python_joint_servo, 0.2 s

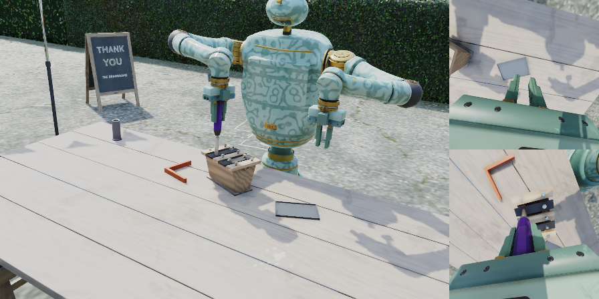R joints 110 23 -101 98 131 -100 36, 471 -71 264, 0 0 -100, -93 37 -1, 28. L joints 78 65 -66 118 129 -123 93, 418 311 239, 0 0 -100, 1 100 0, 20. Torso joints 325. Base. Camera 1628 649 692, -80 -47 -38, -52 85 4
right.servo_j([1.918, 0.398, -1.758, 1.706, 2.287, -1.740, 0.625])
right.gripper.move(0.028)
left.servo_j([1.365, 1.137, -1.159, 2.065, 2.247, -2.154, 1.630])
left.gripper.move(0.020)
torso.move(0.325)
base.move(0.000, 0.000, 0.000)

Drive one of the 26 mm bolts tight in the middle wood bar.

right.servo_j([1.913, 0.397, -1.758, 1.702, 2.287, -1.737, 0.622])
right.gripper.move(0.000)
left.servo_j([1.365, 1.136, -1.159, 2.063, 2.247, -2.154, 1.630])
